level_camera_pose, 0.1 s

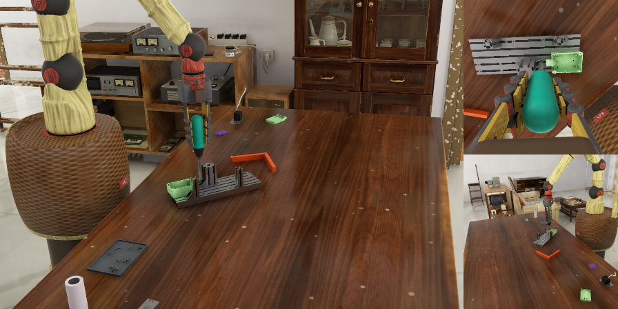R -131 616 1593, -1 100 1, -91 0 -41, 36. Base. Camera 809, -2 39 92, 100 4 0
R467654648499600501409500459036 B500500500

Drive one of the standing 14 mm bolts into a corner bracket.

R467654648499600501409500459000
